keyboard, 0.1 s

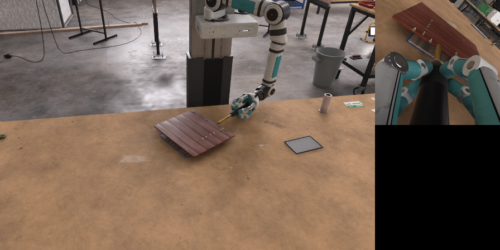R 254 803 1318, -75 18 -64, -57 31 76, 26, tips 0 -24 145, 18 -7 144, 10 15 144, -14 16 145, -24 -8 145. Base. Camera 864, 0 56 83, 100 0 0

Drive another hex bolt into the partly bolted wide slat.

> d6 r1 w5 x15
